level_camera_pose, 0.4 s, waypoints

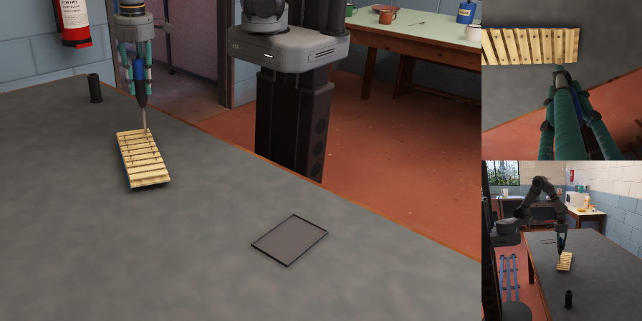R -272 435 1178, 1 100 0, -89 1 46, 34. Base. Camera 612, 1 49 87, 100 -1 0
R432609545501600500411501546034 B500500500

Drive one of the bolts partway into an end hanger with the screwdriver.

R432608545500600500411501546020
